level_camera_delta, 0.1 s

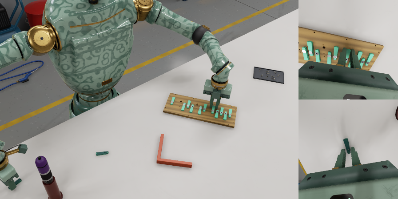R -479 924 557, 0 100 0, 79 0 -61, 18. L 292 918 948, -1 100 -1, 95 0 -31, 13. Base. Camera 1704, 0 68 73, 100 -1 0

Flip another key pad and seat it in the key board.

R500506501 L500503501500500500497
